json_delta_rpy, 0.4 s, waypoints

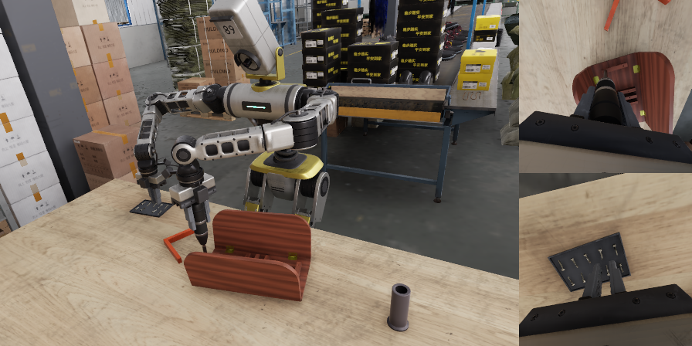R 320 -380 803, 0 0 -100, -6 100 0, 14. L 524 58 949, 1 0 -100, -97 23 -1, 38. Base. Camera 1087 664 1462, -74 -52 -43, -53 84 -10

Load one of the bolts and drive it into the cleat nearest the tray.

{"right": {"position": {"x": 0.1, "y": 0.1, "z": 0.1}}, "left": {"position": {"x": 0.0, "y": 1.0, "z": -5.8}, "rotation": {"roll": 0.2, "pitch": 0.3, "yaw": -0.1}, "grip": 0.00}}
